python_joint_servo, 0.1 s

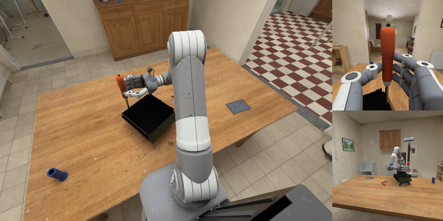R joints 18 40 -3 104 27 131 -102, 567 93 280, -1 100 3, 100 1 -3, 22, tips 0 -24 175, 30 21 178, 0 21 178, -30 22 178. Torso joints 673. Base. Camera 8 125 775, 56 -26 -79, -42 -91 0
arm.servo_j([0.309, 0.703, -0.047, 1.818, 0.476, 2.295, -1.785])
arm.gripper.move(0.022)
arm.move_thumb(0.000, -0.024, 0.175)
arm.move_index(0.030, 0.021, 0.178)
arm.move_middle(0.000, 0.021, 0.178)
arm.move_ring(-0.030, 0.022, 0.178)
torso.move(0.673)
base.move(0.000, 0.000, 0.000)

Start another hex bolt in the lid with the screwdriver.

arm.servo_j([0.309, 0.700, -0.051, 1.818, 0.475, 2.293, -1.780])
arm.gripper.move(0.007)
arm.move_thumb(0.000, -0.001, 0.166)
arm.move_index(0.030, 0.008, 0.173)
arm.move_middle(0.000, 0.009, 0.174)
arm.move_ring(-0.030, 0.011, 0.174)
base.move(0.000, 0.000, -0.001)
